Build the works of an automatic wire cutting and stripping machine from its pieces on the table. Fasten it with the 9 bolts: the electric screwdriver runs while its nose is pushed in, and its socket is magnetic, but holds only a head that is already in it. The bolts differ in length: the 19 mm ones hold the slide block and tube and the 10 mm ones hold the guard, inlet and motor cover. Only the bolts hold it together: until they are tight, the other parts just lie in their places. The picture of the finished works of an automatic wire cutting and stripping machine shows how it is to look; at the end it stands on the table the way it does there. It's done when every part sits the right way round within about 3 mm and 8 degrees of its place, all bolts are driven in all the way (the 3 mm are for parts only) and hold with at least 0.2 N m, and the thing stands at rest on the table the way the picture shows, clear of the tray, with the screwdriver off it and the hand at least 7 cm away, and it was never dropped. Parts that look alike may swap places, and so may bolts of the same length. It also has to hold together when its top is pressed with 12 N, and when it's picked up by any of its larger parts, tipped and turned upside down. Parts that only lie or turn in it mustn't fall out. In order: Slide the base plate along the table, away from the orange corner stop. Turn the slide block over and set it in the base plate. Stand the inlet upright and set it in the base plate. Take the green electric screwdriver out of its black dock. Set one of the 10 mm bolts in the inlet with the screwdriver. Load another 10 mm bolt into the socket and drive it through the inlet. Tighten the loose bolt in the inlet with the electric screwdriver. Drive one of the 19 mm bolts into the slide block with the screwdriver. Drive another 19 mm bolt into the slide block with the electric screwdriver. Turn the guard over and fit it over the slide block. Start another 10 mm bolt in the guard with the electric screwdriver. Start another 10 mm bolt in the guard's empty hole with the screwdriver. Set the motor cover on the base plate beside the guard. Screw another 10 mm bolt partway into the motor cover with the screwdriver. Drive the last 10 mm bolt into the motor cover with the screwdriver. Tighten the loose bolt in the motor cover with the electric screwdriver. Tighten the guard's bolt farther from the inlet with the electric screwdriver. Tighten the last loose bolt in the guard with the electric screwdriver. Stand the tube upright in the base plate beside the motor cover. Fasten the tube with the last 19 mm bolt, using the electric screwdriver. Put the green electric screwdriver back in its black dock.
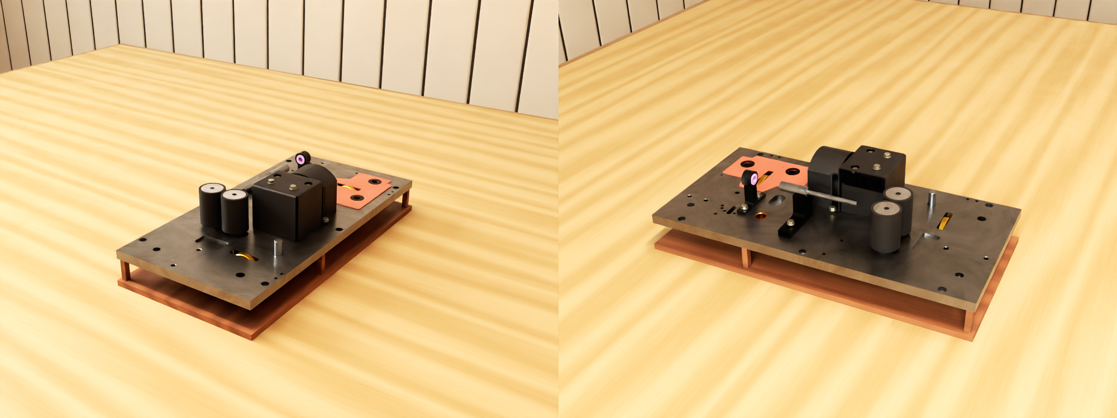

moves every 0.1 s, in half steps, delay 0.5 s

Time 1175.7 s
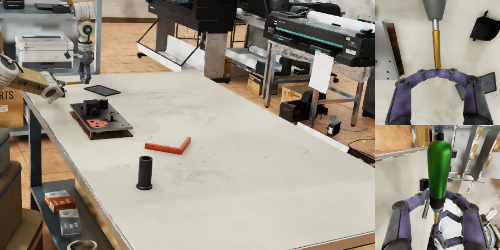C519 R370651780474515595492401513027t500478645i500521646e356613671 L401653799500600501451499587000t500507629i500494630e372560837

hold
hold
L497496500
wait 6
L496498498
L495498496
L492496496
R499496498498500497500 L492496496
R500494500486500491500
R500490500471500484500
R500490500464500482500
R498490501463500480500
R498490501465500479500
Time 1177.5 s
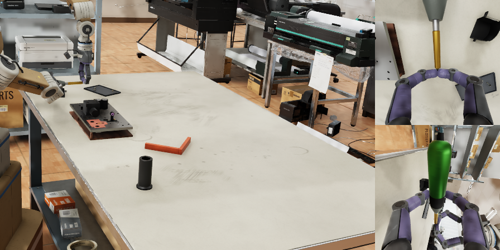C519 R370651780474515595492401513027t500478645i500521646e356613671 L401653798500600501451499587000t500507629i500494630e372560837

R498488501465500479500
R498488501465500479500
R498490504463500480500
R498490504463500480500
R498490504465500479500
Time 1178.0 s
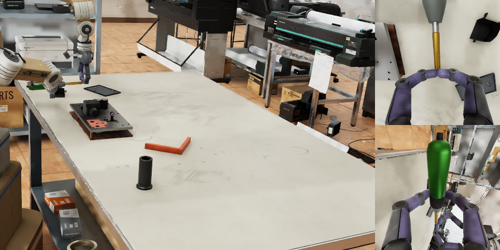C519 R370651780477539589480409535027t500478645i500521646e361606669 L401653798500600501451499587000t500507629i500494630e372560837

R497492502463500477500
R497492502466502480500
R497492502479502488500 L495496496
L493496498
R500496497
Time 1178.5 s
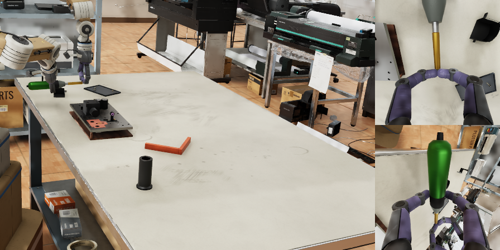C519 R370651780487568572465429561027t500478645i500521646e368595676 L401653798500600501451499587000t500507629i500494630e372560837

L495498496
hold
hold
hold
hold
